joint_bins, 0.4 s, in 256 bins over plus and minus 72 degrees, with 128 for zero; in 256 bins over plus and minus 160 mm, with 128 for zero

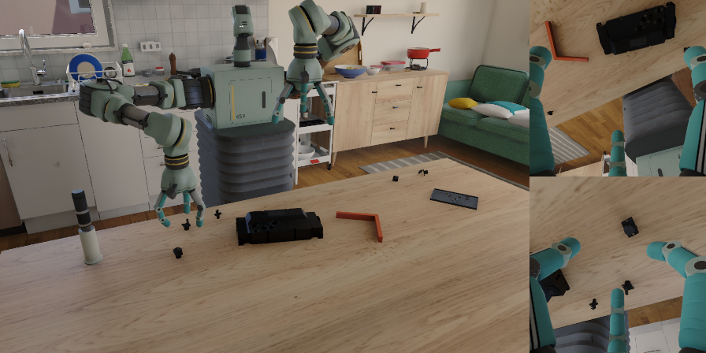R joints 108 57 -115 99 -110 94 -25, 491 -358 116, 0 1 -100, -81 -59 0, 77, tips 0 -53 147, 38 22 147, -38 21 147. L joints 124 2 -102 62 -96 120 -73, 518 -19 361, 0 0 -100, 0 -100 0, 142, tips 0 82 147, 71 -41 147, -71 -41 147. Torso joints 283. Base. Camera 1377 -513 625, -83 37 -41, 41 91 -1

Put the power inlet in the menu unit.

128 132 127 127 127 128 124 77 128 139 128 118 122 128 138 123 128 128 128 128 128 128 128 128 255 128 128 128 128 128 128 128 128 128 128 128 128 128
